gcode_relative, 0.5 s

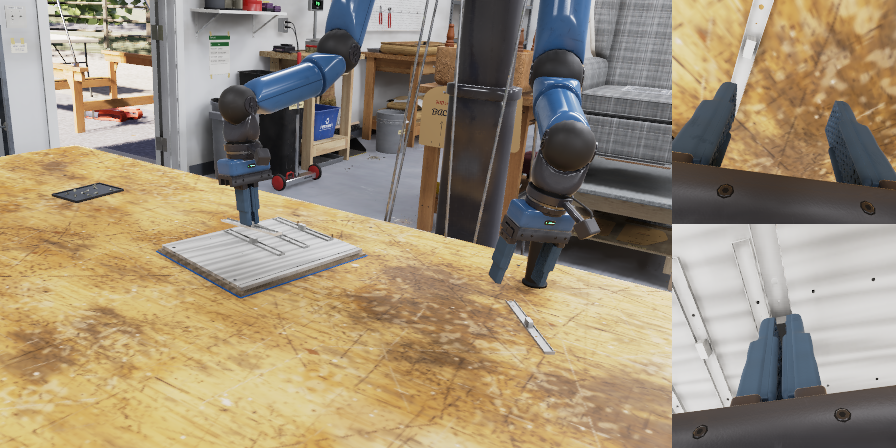R 510 -214 840, 0 13 -99, 98 -22 -3, 7. L 460 319 851, 0 -20 -98, 76 -64 13, 70. Base. Camera 1425 594 1244, -79 -52 -32, -56 83 5

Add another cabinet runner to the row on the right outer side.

T1 G91 G1 X7.7 Y-14.3 Z-23.6 A-6.2 B0.4 C1.1 S0.0
T2 G91 G1 X12.4 Y37.5 Z-21.3 A9.7 B-0.5 C-9.9 S69.9
